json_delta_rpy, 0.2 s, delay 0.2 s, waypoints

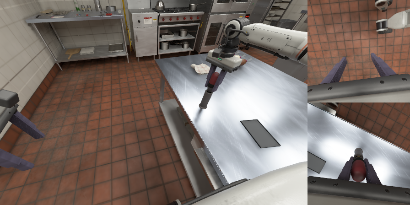R 515 -454 145, 0 0 -100, 98 22 0, 36. L 400 272 169, 0 0 -100, -100 -1 0, 86. Base. Head -18 45. Camera 148 -25 514, 67 -22 -71, -31 -95 0

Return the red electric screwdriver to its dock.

{"right": {"position": {"x": -0.9, "y": -0.1, "z": -11.3}, "rotation": {"roll": -0.1, "pitch": 0.1, "yaw": 0.6}, "grip": 0.20}, "left": {"position": {"x": -0.2, "y": 0.1, "z": 0.1}}, "base": {"forward": -0.1, "left": 0.0, "turn_left": 0.0}, "head": {"pan": 0.4, "tilt": 0.0}}
